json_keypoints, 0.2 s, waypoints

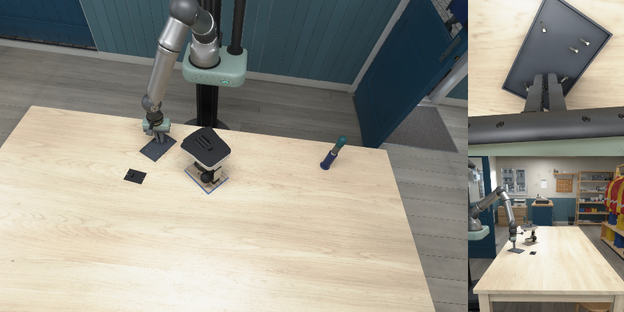R 475 -150 793, 3 2 -100, 8 -100 -2, 6. Base. Camera 1219 150 1788, -57 4 -82, -7 99 9
{"arm": {"points": [470.7, -152.5, 913.0, 473.6, -137.2, 793.3, 475.7, -163.1, 792.9]}, "base": [0.0, 0.0, 0.000]}

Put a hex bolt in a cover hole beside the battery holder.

{"arm": {"points": [465.8, -155.7, 944.3, 479.4, -132.9, 826.8, 482.4, -152.6, 825.1]}}
